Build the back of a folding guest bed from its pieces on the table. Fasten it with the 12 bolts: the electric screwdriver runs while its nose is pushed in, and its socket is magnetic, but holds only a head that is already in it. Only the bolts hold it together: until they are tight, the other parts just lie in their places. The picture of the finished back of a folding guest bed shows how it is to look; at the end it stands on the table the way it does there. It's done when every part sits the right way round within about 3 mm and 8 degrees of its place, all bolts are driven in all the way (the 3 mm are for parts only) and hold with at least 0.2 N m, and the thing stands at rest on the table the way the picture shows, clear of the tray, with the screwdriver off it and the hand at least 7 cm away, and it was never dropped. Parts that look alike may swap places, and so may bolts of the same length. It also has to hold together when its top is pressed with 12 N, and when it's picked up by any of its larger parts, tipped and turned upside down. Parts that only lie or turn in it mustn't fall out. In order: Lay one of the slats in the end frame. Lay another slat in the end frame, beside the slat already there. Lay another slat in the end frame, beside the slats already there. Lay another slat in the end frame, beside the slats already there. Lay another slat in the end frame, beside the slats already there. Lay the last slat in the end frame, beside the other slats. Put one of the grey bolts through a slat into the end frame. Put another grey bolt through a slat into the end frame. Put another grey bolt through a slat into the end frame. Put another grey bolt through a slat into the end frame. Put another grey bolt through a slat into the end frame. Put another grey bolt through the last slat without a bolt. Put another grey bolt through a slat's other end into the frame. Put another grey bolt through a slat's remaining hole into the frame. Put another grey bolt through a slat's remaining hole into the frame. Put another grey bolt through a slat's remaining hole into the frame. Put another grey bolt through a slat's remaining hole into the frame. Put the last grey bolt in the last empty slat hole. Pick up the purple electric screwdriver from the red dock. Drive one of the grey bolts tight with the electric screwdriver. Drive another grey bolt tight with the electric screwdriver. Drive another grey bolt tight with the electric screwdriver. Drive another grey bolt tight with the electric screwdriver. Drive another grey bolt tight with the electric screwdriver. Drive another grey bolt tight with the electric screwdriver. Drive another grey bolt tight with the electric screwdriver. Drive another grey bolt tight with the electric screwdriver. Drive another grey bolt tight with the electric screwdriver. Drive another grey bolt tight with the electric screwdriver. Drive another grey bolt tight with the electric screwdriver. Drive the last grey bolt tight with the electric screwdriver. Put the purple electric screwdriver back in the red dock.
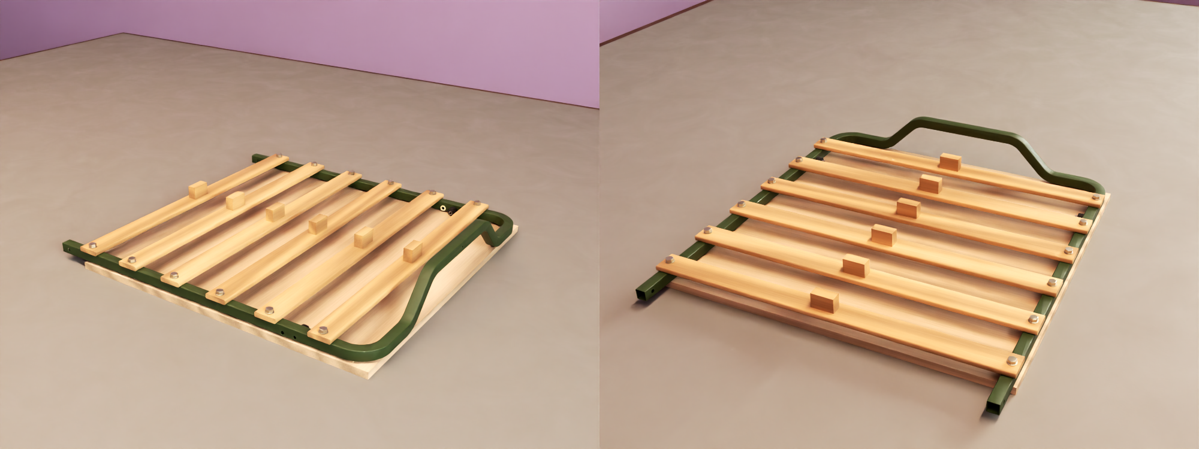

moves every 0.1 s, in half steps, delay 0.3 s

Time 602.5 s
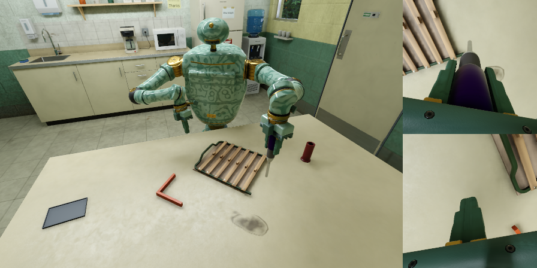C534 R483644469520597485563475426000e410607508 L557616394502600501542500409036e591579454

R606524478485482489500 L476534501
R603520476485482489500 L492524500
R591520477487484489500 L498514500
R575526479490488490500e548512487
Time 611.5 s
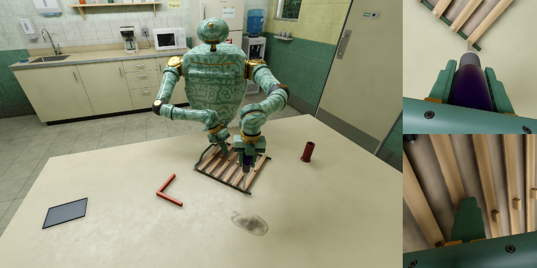C534 R530667455542587473572450451000e439617497 L541633394500600500599500489036e582584453

hold
L502508500
hold
hold
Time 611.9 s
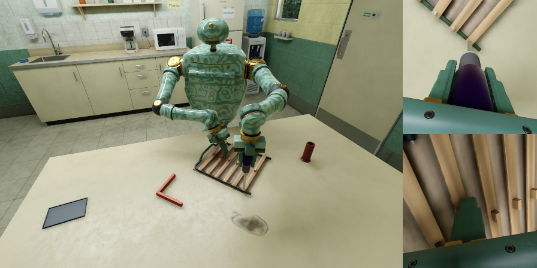C534 R530667455542587473572450451000e439617497 L541633394500600500599500489036e582584453

hold
hold
hold
L502508500
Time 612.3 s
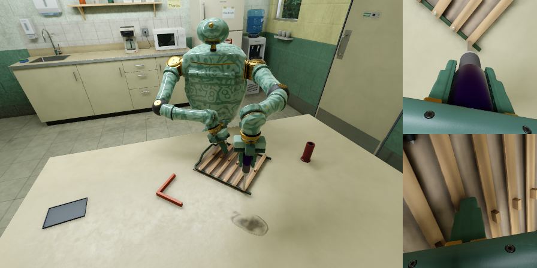C534 R530667455542587473572450451000e439617497 L541633394500600500599500489036e582585453

hold
hold
hold
hold
